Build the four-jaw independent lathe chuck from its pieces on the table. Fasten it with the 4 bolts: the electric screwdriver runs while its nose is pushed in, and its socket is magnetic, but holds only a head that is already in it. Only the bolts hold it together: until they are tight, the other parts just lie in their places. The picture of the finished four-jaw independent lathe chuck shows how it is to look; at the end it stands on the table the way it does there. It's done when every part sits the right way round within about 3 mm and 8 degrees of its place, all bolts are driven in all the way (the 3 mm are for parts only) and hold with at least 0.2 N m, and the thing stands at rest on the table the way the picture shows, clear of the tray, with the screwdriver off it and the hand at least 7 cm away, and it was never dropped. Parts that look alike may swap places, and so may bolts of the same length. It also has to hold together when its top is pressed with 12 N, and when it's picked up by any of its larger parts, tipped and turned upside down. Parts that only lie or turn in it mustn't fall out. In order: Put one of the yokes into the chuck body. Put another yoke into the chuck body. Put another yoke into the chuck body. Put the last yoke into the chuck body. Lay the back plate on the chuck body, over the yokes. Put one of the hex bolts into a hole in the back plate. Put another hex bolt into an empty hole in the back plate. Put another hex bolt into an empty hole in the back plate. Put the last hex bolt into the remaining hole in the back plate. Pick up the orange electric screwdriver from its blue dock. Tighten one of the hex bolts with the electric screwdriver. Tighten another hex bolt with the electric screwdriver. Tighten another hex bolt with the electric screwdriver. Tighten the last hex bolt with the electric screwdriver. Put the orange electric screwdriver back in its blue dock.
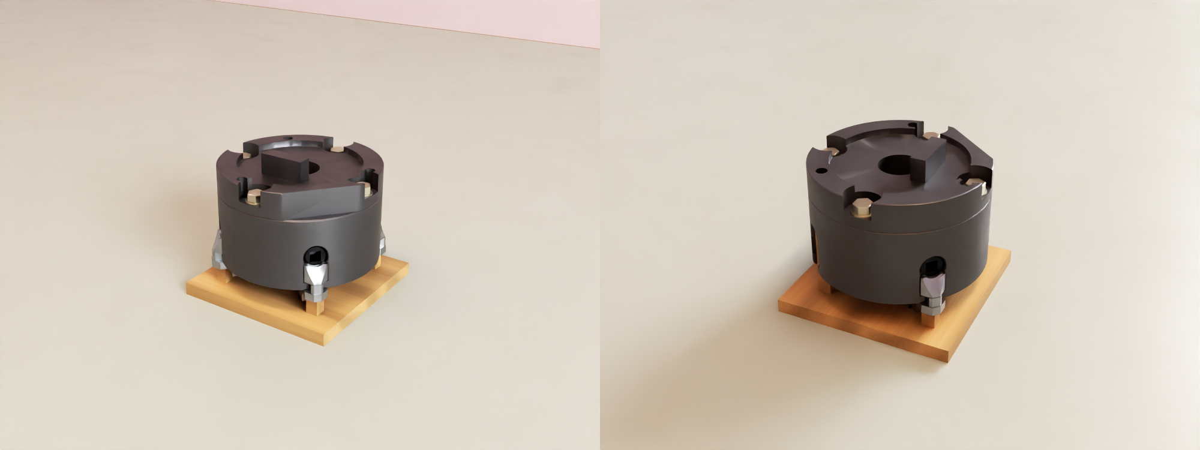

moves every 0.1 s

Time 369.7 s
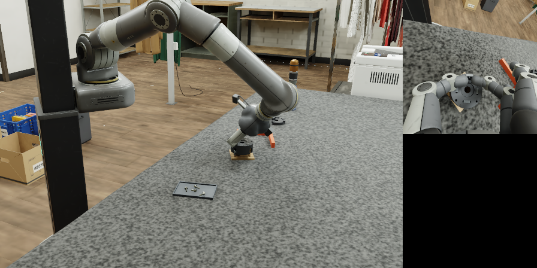C521 R529630582461568562560468573006t500484659i530595676m500513661r470595676e477525551

R501502499501498504500m500490494
R502502499501498508500
R502502500499498510500
R502502501497499512500
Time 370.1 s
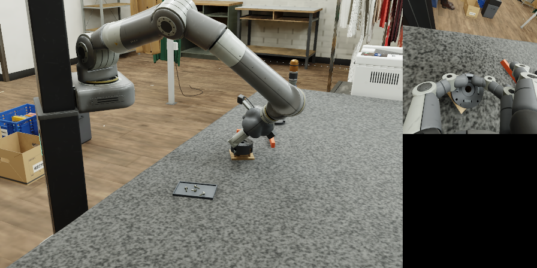C521 R530630581453564561562474574006t500484659i530595676m500513661r470595676e482530553

R502502501494500513500
R501503502493501513500
R501502502493502511500
R501502501495502509500
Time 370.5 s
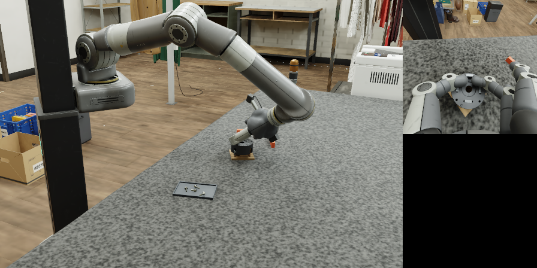C521 R530631582442559556566494575006t500484659i530595676m500513661r470595676e489536559

R500502500497501505500m500491495
R500501501498501502500
hold
R500501500
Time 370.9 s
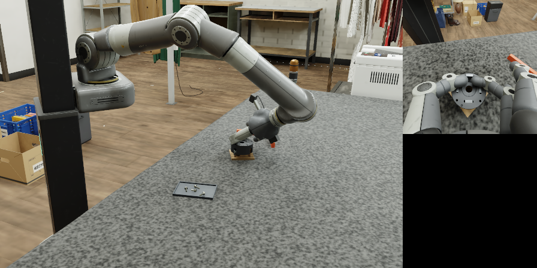C521 R530631582440558555568500574005t500484659i530595676m500513660r470595676e490538561

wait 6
Rt500503499m500495498
Rt500500499m500499500
Rt500498500m500502500
Rt500497500m500503500
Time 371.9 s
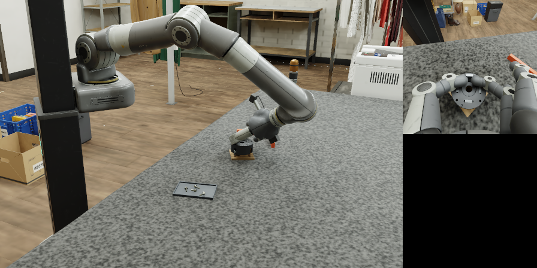C521 R530631582440558555568500574006t500484658i530595676m500513661r470595676e490538561

Rt500495500m500505500
hold
Rt500496501m500502500
Rt500497501
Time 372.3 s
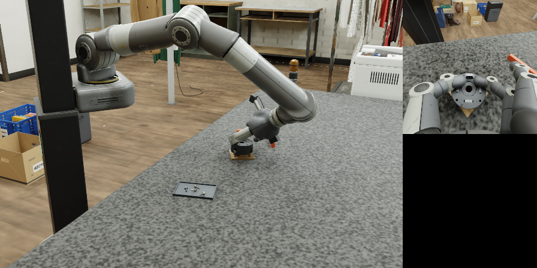C521 R530631582440558555568500574014t500480658i530595676m500517661r470595676e490538561

R501498499t500497501
R504494496
R507490494t500500501i500510495r500510495
R510489492t500502500i500519490r500517491
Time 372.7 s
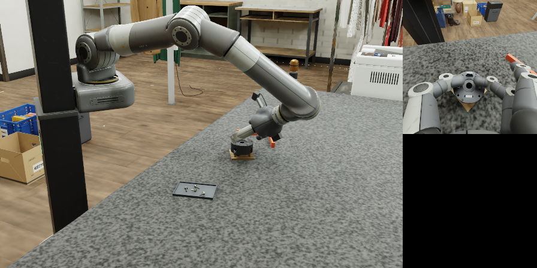C521 R533628580440558555568499574016t500478659i530600674m500517661r470600674e491538561

R508492493i500523486r500520488
R504496497t500502499i500515490r500516489
Rr500513490
R500500500i500505496r500509493
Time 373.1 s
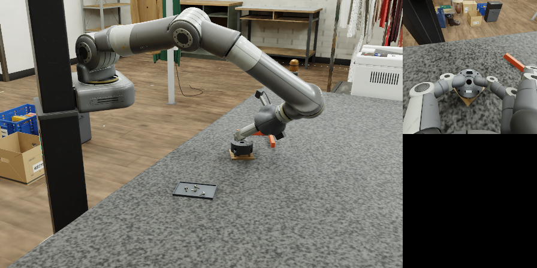C521 R534627578440558555568499574014t500480658i530619662m500517661r470620661e491539562

Ri500505496r500506495
Ri500505495
hold
Rr500501499
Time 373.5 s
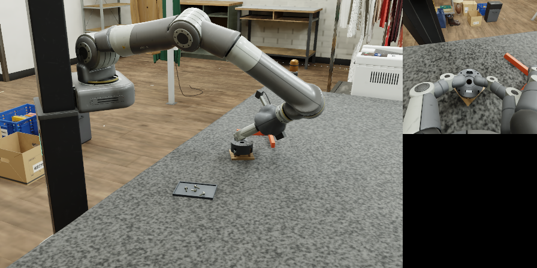C521 R534627578440558555568500574014t500480658i530623658m500517661r470624657e492540562

hold
Ri500501499
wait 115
R498500501
R492500502
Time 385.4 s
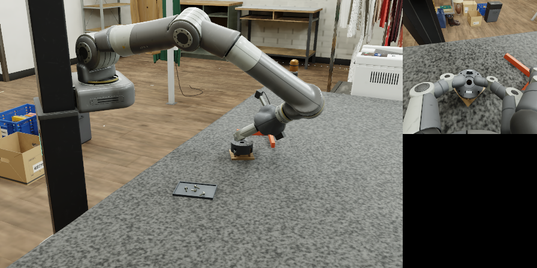C521 R534627578440558555568499574014t500480658i530624657m500517661r470624657e491539561

R486500503
R480500505
R479501505
R486503503
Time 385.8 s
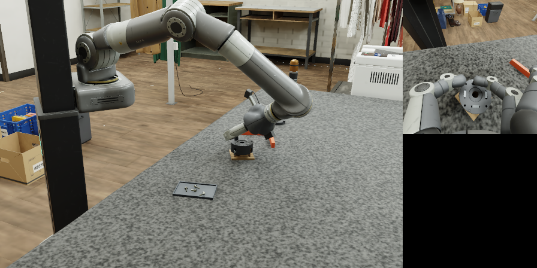C521 R525627581440558555568499574014t500480658i530625657m500517661r470624657e487532559

R495505500e497502495
R501505498
R504502498
R504500499
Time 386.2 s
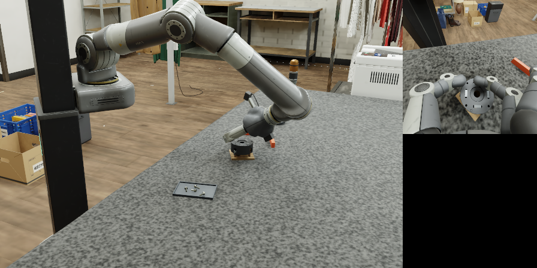C521 R526629580440558555568499574014t500480658i530625657m500517661r470624657e487533558

R503500499
hold
hold
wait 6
R500498501
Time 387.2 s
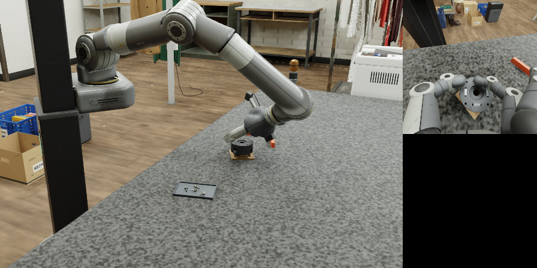C521 R527629580440558555568499574014t500480658i530625657m500517661r470624657e487534558

R499496501
R503494500
R512495498
R518498497
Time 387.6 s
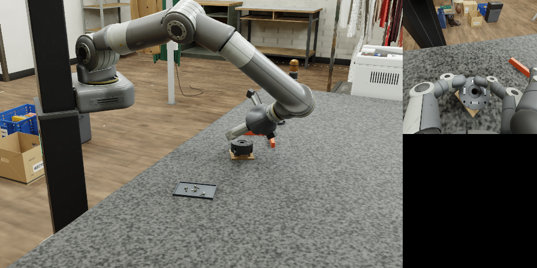C521 R529627579440558555568499574014t500480658i530625657m500517661r470624657e488534559

R517500496
R512500497
hold
R501500500
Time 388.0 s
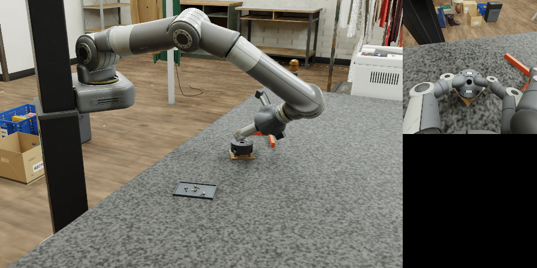C521 R534627578440558555568499574014t500480658i530625657m500517661r470624657e491540561

hold
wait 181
Rt500495506i500497503m500506505r500497503
Rt500475518i500487510m500526516r500487510
Rt500451522i500476517m500552520r500476517
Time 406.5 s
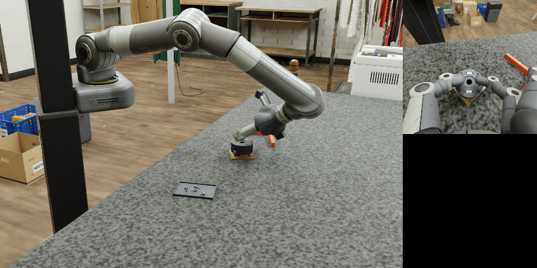C521 R534627578440558555568499574020t500478661i530623658m500521664r470623658e491540561

Rt500436512i500473517m500561512r500474517
Rt500450501i500478512m500542502r500478512
Rt500471495
Rt500487496m500510497
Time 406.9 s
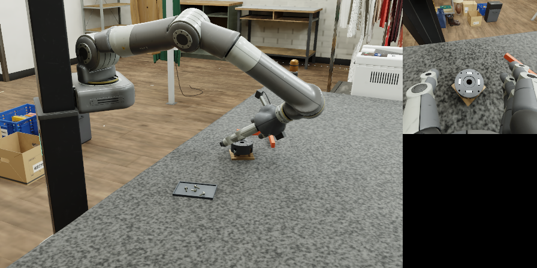C521 R534627578440558555568500574147t500413678i530593677m500583680r470593678e491540561

Rm500507498
hold
hold
hold
hold
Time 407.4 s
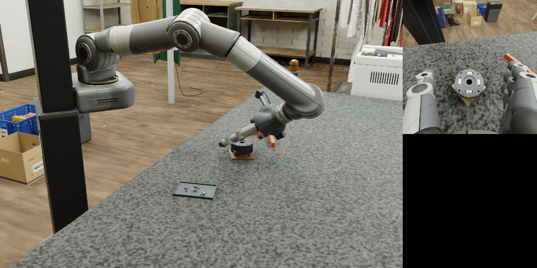C521 R534627578440558555568500574152t500407676i530591678m500590678r470591678e491540561

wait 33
Rt500501500i500498500m500499500r500499500
R504497507498499499500t500510500i500490500m500491500r500490500
R509494519496497496500t500512500i500488500m500488500r500488500
R515490532494495492500t500511500i500489500m500489500r500489500
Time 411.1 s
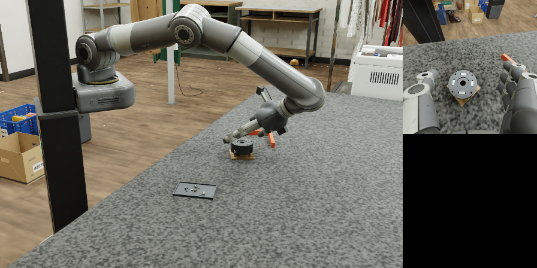C521 R537625584441563551565500576139t500417676i530580678m500579678r470580679e492537563

R519487541492494489500t500508499i500489499m500489499r500490499
R521487545491494488500t500507500i500489500m500489500r500490500
R521489547491494488500t500507500i500488500m500489500r500489500
R522492548492493487500t500507500i500489500m500490500r500489500
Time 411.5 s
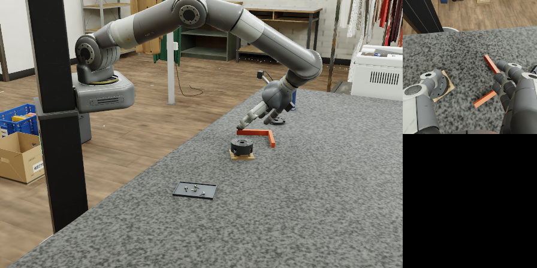C521 R546621601448576538559500581120t500424677i530568678m500568678r470569678e493524576

R522494547492493487500t500507499i500495500m500495500r500496500
R521495547493494487500t500508499i500496500m500496500r500496500
R521496547493494487500t500509499r500497500
R520498545493494487500t500499500i500497500m500497500r500498500e501488526
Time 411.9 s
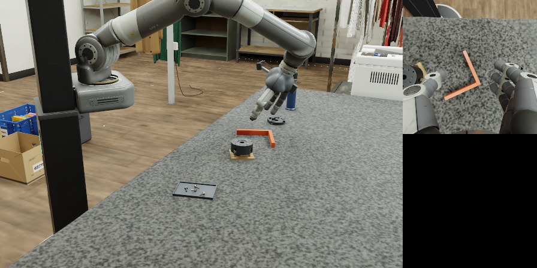C521 R557619624462590521549500587104t500434676i530561678m500561678r470562678e494517590

R519499542494494487500t500502501i500496500m500496500r500495500
R520501541495494487500t500505501i500495500m500495500r500494500
R521503543495493486500t500508501
R522505545494493485500t500503499i500502500m500502500r500502500
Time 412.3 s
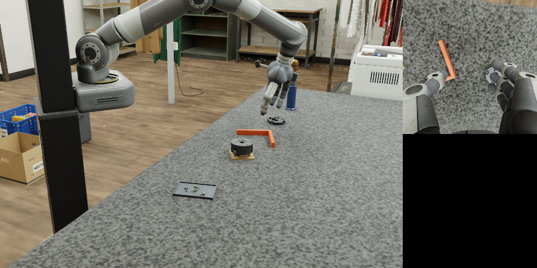C521 R566620644479597510539499592096t500438677i530557678m500557678r470557678e495515602

R521507545495494485500i500504500
R520509542496494486500t500499499
R518511538496494487500
R512512527497496491500
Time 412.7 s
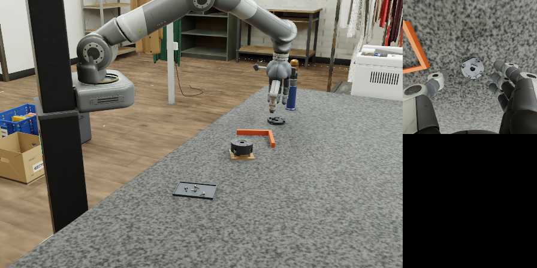C521 R575624662497600502530499595099t500437676i530560678m500560678r470560678e496516616

R506513513499498495500
R503510503
R501504500500500499500
hold
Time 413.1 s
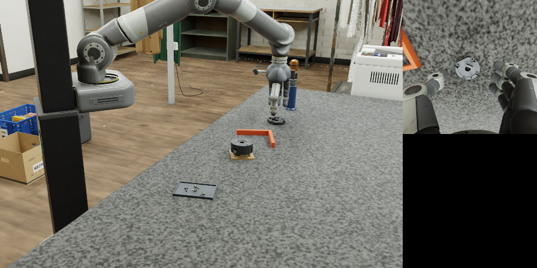C521 R576628664500600502530498595099t500437676i530560678m500560678r470560678e497518619

hold
R500500499
hold
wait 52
R500504500t500506500i500495500m500495500r500496500
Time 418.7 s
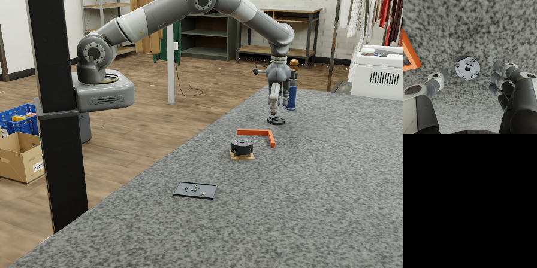C521 R576627664500600502530498595099t500437676i530560678m500560678r470560678e497518619

R500510499
R501516499i500495500m500495500r500496500
R502520498500499500500t500500501i500499500m500499500r500500499
R502521498t500504500i500498500m500498500r500498500
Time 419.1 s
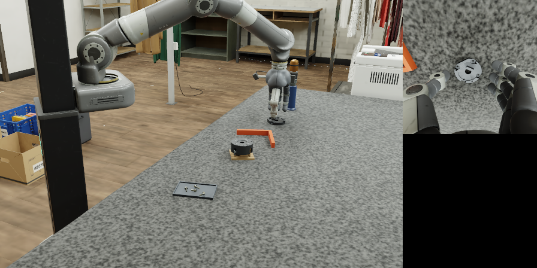C521 R577634663500600502529498596089t500442676i530556678m500555678r470557678e499522619

R501517499t500509500i500496500m500496500r500496500
R500511500t500512499i500494500m500494500r500494500
R500506499t500498500i500500501m500501500r500499500
R501503499i500502500
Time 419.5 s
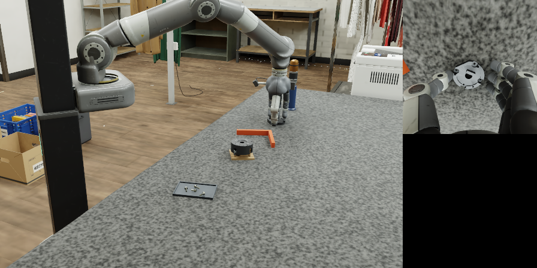C521 R577640663500600502529498596079t500449676i530552678m500551678r470552678e500525619

Rt500493500m500503500
hold
Rt500499500
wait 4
Rt500503500i500497500m500497500r500497500
Rt500505500i500495500m500495500r500495500
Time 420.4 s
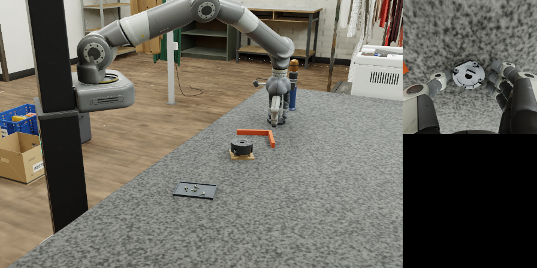C521 R577640663500600502529498596085t500444676i530553678m500553678r470553678e500525619

Ri500495500r500495500
Rt500505500i500495500m500495500r500495500
Rt500505500i500495500m500495500r500495500
Rt500505500i500495500m500495500r500495500
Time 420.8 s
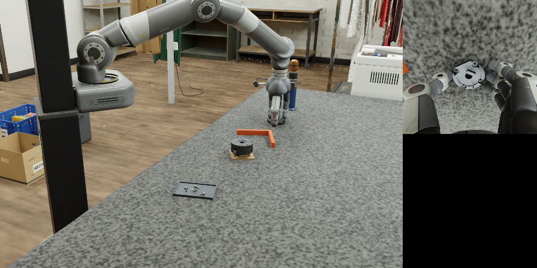C521 R577640663500600502529498596074t500449676i530547678m500547678r470547678e500525619

Rt500499500i500495500m500495500r500495500
Rt500499500i500495500m500495500r500495500
Ri500495500m500499500r500495500
Ri500495500r500495500
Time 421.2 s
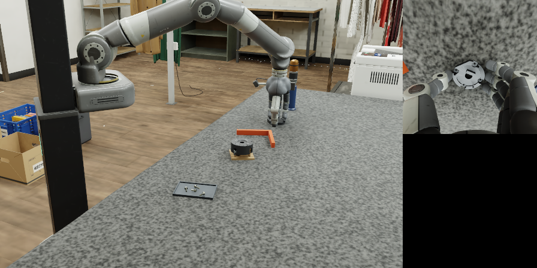C521 R577640663500600502529498596072t500448676i530542678m500544678r470541678e500525619

Ri500495500m500501500r500495500
Ri500495500r500495500
Ri500495500r500495500
Ri500495500r500495500
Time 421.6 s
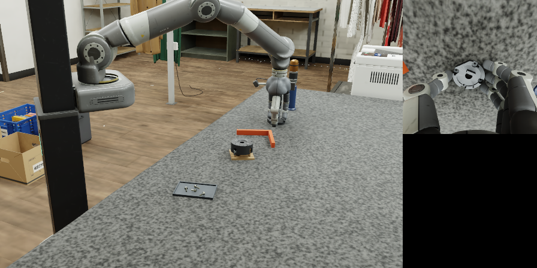C521 R577640663500600502529498596073t500448676i530536678m500545678r470535678e500525619

Ri500495500r500495500
Ri500495500r500495500
Ri500495500r500500499
Ri500495500
Rt500503500i500499500m500499500r500498500
Rt500508499i500498499m500496499r500494499
Rt500512499i500496498m500494499r500492499
